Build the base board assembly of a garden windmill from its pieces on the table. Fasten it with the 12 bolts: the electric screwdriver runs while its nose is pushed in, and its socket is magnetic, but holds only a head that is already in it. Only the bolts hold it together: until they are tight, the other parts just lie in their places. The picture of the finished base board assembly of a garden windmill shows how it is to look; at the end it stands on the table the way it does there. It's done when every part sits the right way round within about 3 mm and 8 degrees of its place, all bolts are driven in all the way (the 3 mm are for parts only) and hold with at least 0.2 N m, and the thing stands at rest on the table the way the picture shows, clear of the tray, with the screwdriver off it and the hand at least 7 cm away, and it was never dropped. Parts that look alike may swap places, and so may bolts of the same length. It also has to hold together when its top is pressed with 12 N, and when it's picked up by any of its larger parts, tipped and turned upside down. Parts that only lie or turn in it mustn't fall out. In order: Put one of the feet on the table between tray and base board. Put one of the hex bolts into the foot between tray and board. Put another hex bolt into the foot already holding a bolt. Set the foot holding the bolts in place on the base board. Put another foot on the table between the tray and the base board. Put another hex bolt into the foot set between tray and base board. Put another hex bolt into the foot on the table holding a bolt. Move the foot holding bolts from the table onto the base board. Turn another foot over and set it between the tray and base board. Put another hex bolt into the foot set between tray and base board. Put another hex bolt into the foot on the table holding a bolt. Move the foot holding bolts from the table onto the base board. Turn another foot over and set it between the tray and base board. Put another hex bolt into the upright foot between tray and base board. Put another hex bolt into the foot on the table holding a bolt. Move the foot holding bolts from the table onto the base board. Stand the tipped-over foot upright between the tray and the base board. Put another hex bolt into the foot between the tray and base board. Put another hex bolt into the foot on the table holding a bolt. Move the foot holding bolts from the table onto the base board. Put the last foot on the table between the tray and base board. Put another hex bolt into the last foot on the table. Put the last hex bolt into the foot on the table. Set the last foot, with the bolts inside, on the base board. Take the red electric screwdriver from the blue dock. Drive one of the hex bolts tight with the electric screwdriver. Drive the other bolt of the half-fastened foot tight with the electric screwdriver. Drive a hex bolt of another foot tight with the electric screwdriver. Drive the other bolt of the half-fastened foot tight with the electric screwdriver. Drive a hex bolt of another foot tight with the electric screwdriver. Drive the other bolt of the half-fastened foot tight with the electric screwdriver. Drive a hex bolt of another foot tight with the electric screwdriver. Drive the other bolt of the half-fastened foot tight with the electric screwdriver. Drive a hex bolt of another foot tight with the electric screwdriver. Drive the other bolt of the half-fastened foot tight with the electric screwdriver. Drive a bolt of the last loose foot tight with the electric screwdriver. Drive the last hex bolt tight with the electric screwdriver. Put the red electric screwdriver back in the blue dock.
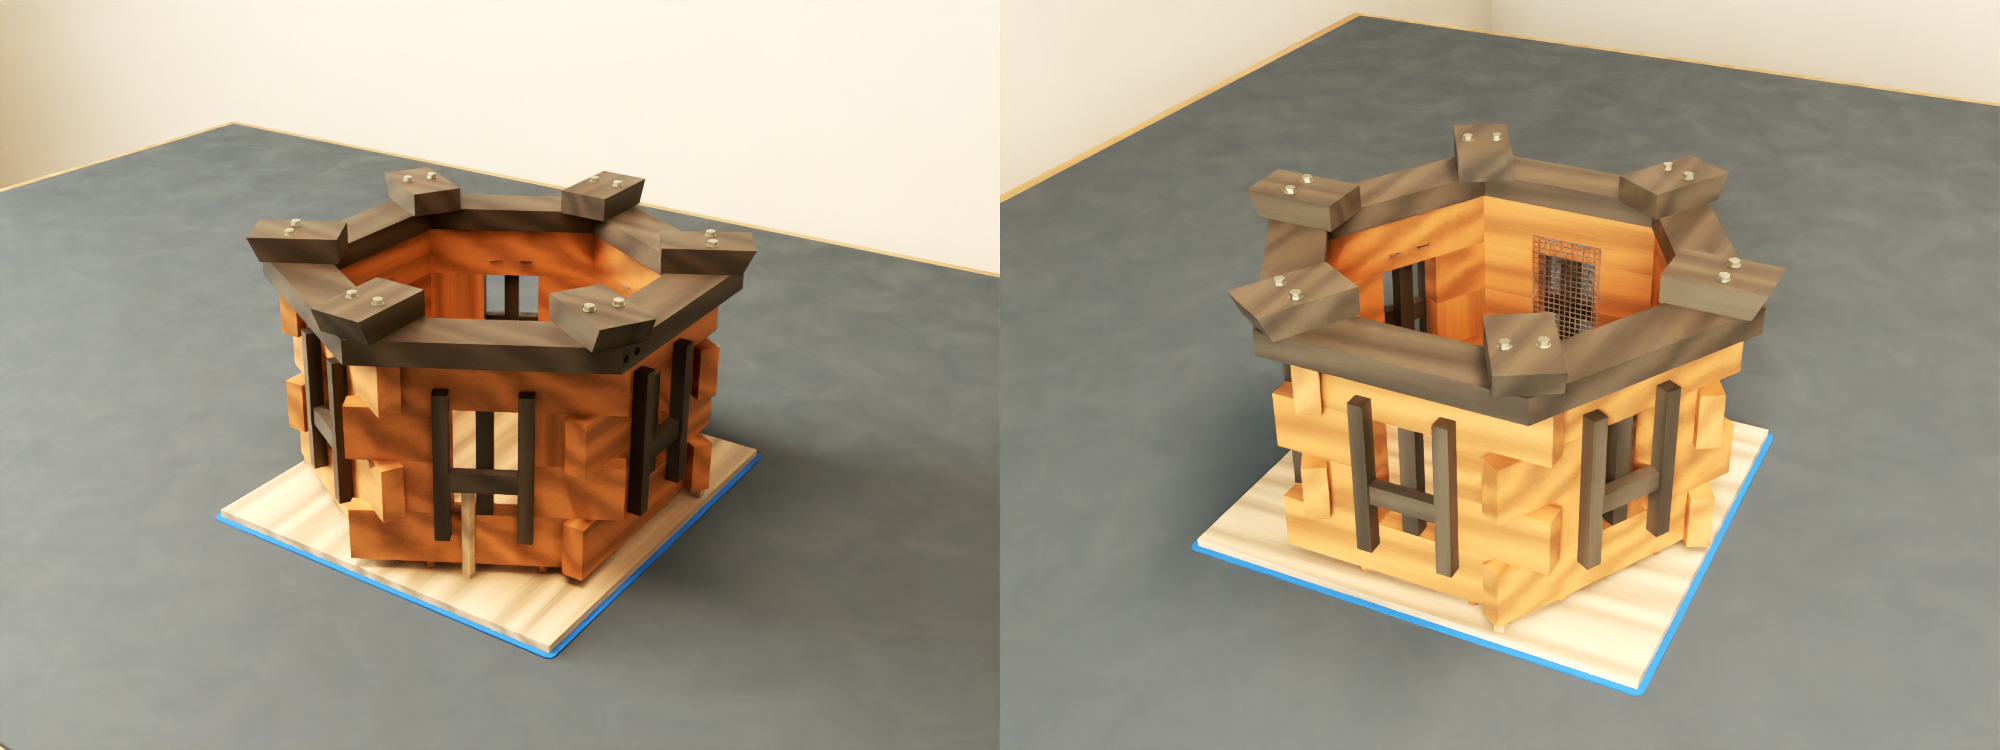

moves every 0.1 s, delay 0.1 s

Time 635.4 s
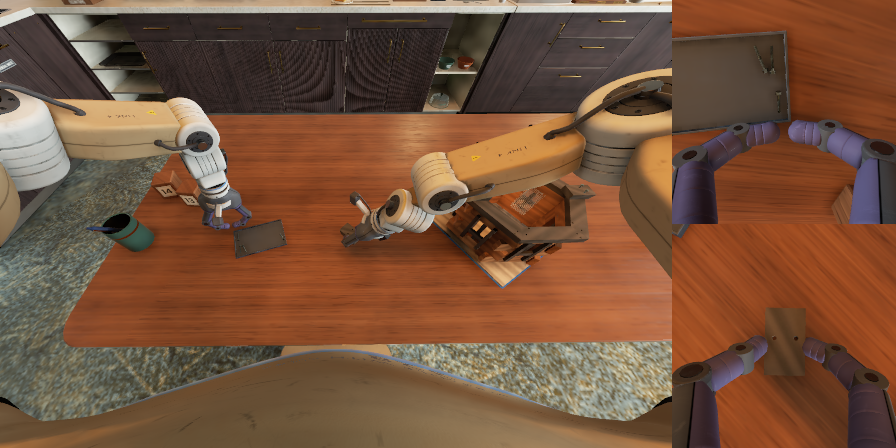C555 R512628333465586536569498572027t500479645i500522646e583536305 L429631339488599498405488471006t500512630i500489630e410535303 E500555

R500512500 L501507499
R500513499 L501514499
R501508499 L501514499
R500502499 L500509499501500500500
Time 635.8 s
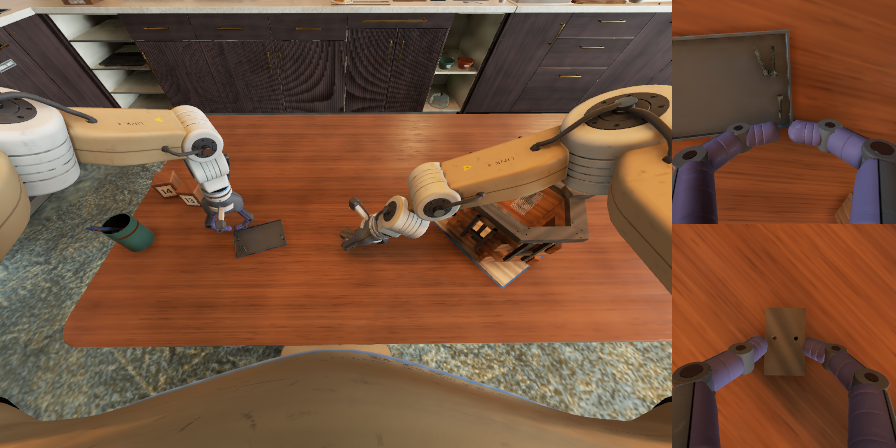C555 R512634333465586536569498572027t500479645i500522646e582540305 L429636339488599498405488471006t500512630i500489630e412538303 E500555

L500504499
hold
hold
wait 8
R501501499
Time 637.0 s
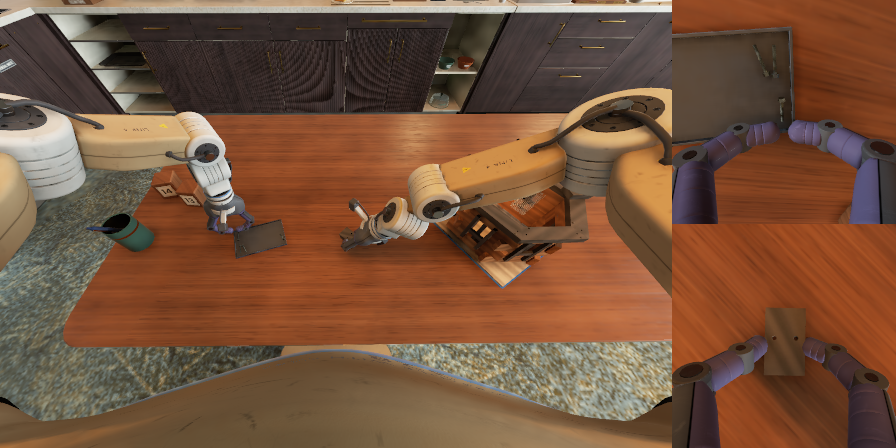C555 R512634333465586536569498572027t500479645i500522646e582540305 L429637340488599499405488471006t500512630i500489630e412539303 E500555

R501504499500500499500
R500507499499500498500
R500510499
R500510499499500499500
